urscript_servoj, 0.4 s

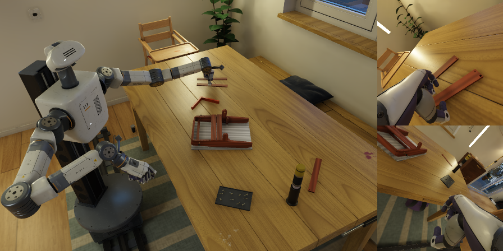R joints 73 73 -70 130 63 -68 45, 477 -250 111, 1 0 -100, 97 26 1, 24, tips 17 19 106, 17 74 107, 7 43 75, -10 40 66, -21 39 59. L joints 51 50 -16 47 8 -86 68, 550 726 20, 0 0 -100, 6 -100 0, 25, tips 17 -19 107, 17 -74 108, 6 -44 74, -10 -40 66, -21 -39 60. Torso joints 559. Base. Camera 946 -935 1037, -26 73 -63, 96 28 -7
servoj([1.2814, 1.2747, -1.2291, 2.2698, 1.1009, -1.1899, 0.7833]) # right
rq_move(190) # right
set_thumb([0.017, 0.019, 0.106]) # right
set_index([0.017, 0.074, 0.107]) # right
set_middle([0.007, 0.043, 0.075]) # right
set_ring([-0.010, 0.040, 0.066]) # right
set_little([-0.021, 0.039, 0.059]) # right
servoj([0.8928, 0.8665, -0.2738, 0.8139, 0.1467, -1.5038, 1.1845]) # left
rq_move(189) # left
set_thumb([0.017, -0.019, 0.107]) # left
set_index([0.017, -0.074, 0.108]) # left
set_middle([0.006, -0.044, 0.074]) # left
set_ring([-0.010, -0.040, 0.066]) # left
set_little([-0.021, -0.039, 0.060]) # left
set_torso([0.559])
set_base([0.000, 0.000, 0.0000])

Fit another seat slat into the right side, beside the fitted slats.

set_little([-0.021, 0.040, 0.059]) # right
servoj([0.8662, 0.8537, -0.2694, 0.7914, 0.1434, -1.4641, 1.2040]) # left
rq_move(188) # left
set_index([0.016, -0.075, 0.108]) # left
